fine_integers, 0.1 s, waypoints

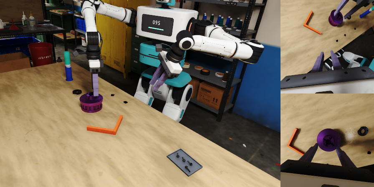R 529 -99 861, 3 4 -100, -62 -78 -5, 80. L 420 180 940, 0 -45 -89, -50 -77 39, 29. Base. Camera 1177 613 1337, -74 -50 -46, -58 81 6
52916,-9868,86118,-29196,10199,-217,7995,41978,18037,94029,25887,-6983,1612,2912,0,0,0

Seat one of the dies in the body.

52981,-9893,86148,-29204,10184,-212,6615,41977,18035,94029,25812,-6904,1640,2912,14,-4,1
